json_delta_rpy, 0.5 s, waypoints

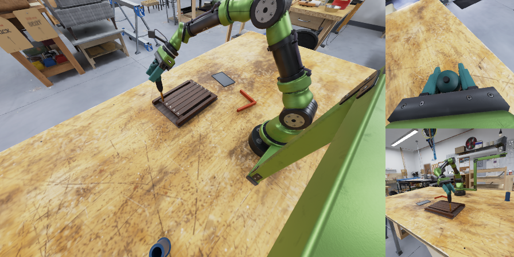R 547 219 195, 25 72 -64, 94 -34 -1, 41. Camera 32 450 536, 41 -40 -82, -69 -72 0

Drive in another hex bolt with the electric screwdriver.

{"arm": {"position": {"x": -0.5, "y": -0.1, "z": 7.0}, "rotation": {"roll": -0.1, "pitch": 0.0, "yaw": 2.1}, "grip": 0.34}}
